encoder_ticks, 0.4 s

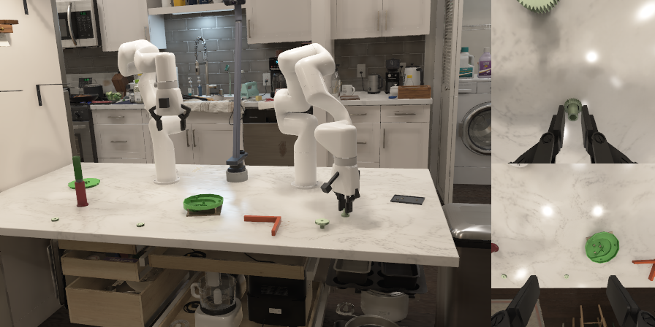R joints 59 -26 -22 126 -10 78 -139, 365 -140 312, 0 1 -100, 0 100 1, 89. L joints 24 15 -51 141 22 32 -84, 419 526 42, -1 0 -100, -64 -77 0, 24. Camera 2055 645 603, -93 -27 -24, -27 96 -5
2720,1757,1797,3479,1939,2939,466,89,2320,2217,1473,3647,2295,2411,1089,24

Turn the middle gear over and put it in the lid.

2720,1757,1797,3478,1940,2940,466,89,2310,2227,1486,3645,2311,2405,1079,27
